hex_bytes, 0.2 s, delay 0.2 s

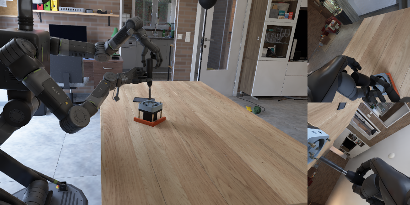R -4 290 1313, 100 -4 -5, 5 -10 99, 20, tips 15 29 124, 24 64 125, 6 65 124, -10 43 56, -22 42 51. L -4 217 1308, -1 100 8, -96 -3 29, 50, tips 15 -14 124, 23 -80 125, 7 -79 125, -10 -40 66, -22 -39 59. Base. Camera 536, 2 31 95, 100 -5 0

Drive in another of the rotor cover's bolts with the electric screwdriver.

800800800800800800F3680080080080080080080080080080080080080080080081581D80B86C7D6807789800800800800800800800800800800800800800800800800800800
